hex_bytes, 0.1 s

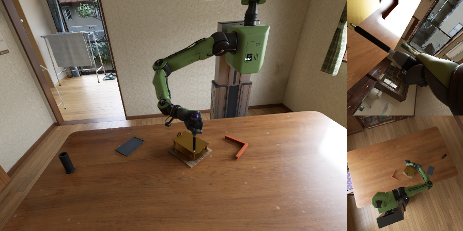R 76 439 611, 19 5 -98, 98 4 19, 0, tips 35 64 103, 20 37 68, 5 36 68, -10 33 62. Base. Camera 1440, -3 51 86, 100 6 0

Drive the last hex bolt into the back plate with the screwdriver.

817804805800800800FFF800800800800800800800800800800800800800800800
